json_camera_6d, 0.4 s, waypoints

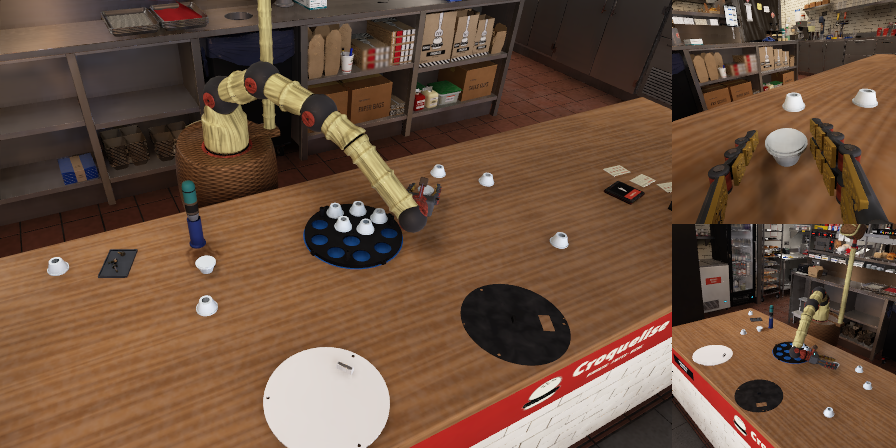R 301 -117 1730, 28 -37 89, 95 21 -22, 68. Base. Camera 988, 3 -79 -61
{"arm": {"position": [0.301, -0.117, 1.730], "rotation": [0.106, -0.907, -0.408, 0.954, 0.209, -0.215], "gripper": 0.068}, "base": [0.000, 0.000, 0.000]}

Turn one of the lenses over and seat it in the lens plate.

{"arm": {"position": [0.301, -0.117, 1.730], "rotation": [0.105, -0.907, -0.407, 0.954, 0.208, -0.217], "gripper": 0.046}, "base": [0.000, 0.000, 0.000]}
